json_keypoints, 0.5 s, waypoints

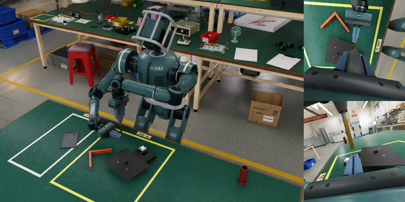R 449 -26 101, 10 100 0, 100 -10 0, 2. L 452 -7 257, 0 -1 -100, -98 18 0, 37. Base. Camera 1550 816 1202, -74 -42 -53, -49 87 -1
{"right": {"points": [437.3, -145.0, 100.5, 437.9, -24.5, 100.5, 459.9, -26.7, 100.5]}, "left": {"points": [452.1, -6.9, 377.3, 423.4, -2.5, 257.4, 479.7, -12.5, 257.2]}, "base": [0.0, 0.0, 0.000]}

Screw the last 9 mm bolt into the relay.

{"right": {"points": [436.6, -144.7, 100.3, 435.6, -24.0, 100.3, 460.8, -26.4, 100.3]}, "left": {"points": [453.6, -13.8, 371.9, 443.2, -12.7, 251.9, 462.9, -16.2, 251.9]}, "base": [0.0, 0.2, 0.000]}
